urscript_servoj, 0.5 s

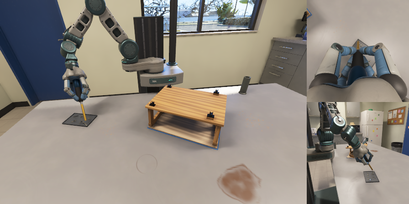R joints 77 2 24 121 -43 31 63, 355 -424 123, 57 17 -81, -34 -84 -41, 19, tips 0 -19 156, 20 0 155, 0 19 155, -19 0 155. Torso joints 556. Base. Camera 1024 -125 448, -86 10 -51, 14 99 -4
servoj([1.3493, 0.0315, 0.4193, 2.1120, -0.7539, 0.5356, 1.0998])
rq_move(224)
set_thumb([0.000, -0.019, 0.156])
set_index([0.020, 0.000, 0.155])
set_middle([0.000, 0.019, 0.155])
set_ring([-0.019, 0.000, 0.155])
set_torso([0.556])
set_base([0.000, 0.000, 0.0000])

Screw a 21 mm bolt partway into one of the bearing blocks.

servoj([1.5507, 0.1298, 0.9204, 1.9425, -1.1328, 0.4849, 0.8452])
rq_move(247)
set_thumb([0.001, 0.001, 0.145])
set_index([-0.015, -0.001, 0.131])
set_middle([0.004, -0.013, 0.134])
set_ring([0.015, 0.000, 0.130])
